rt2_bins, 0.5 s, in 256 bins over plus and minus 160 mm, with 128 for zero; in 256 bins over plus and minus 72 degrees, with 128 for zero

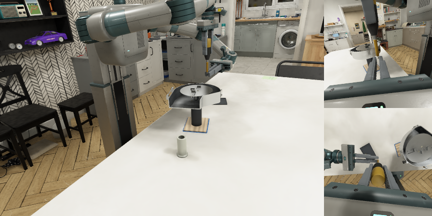R 456 207 326, -1 1 -100, -22 -98 -1, 36. L 459 218 201, -17 -97 -15, -98 18 0, 10. Base. Camera 925 -927 563, -52 74 -42, 83 55 -8

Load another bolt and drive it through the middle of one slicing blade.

0 128 128 144 128 128 128 203 128 128 128 128 128 128 235 128 128 128
